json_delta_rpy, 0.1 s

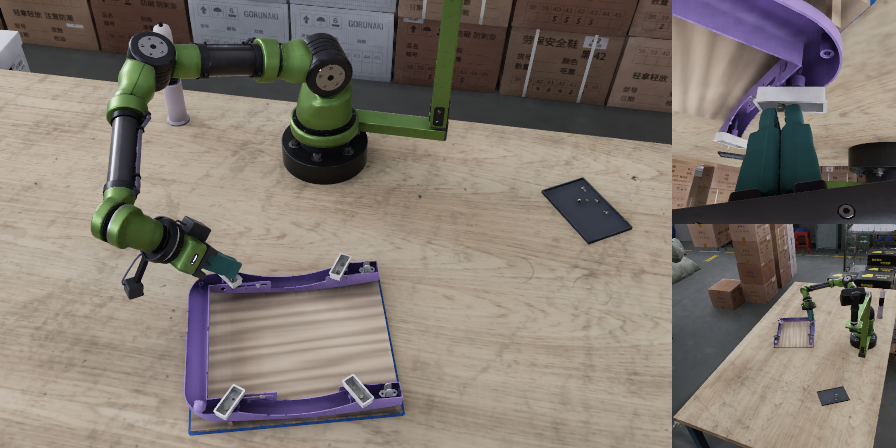R 379 -81 72, -39 54 -74, -61 -76 -23, 5. Camera 1114 230 961, -69 -13 -71, -18 98 0

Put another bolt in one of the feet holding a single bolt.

{}
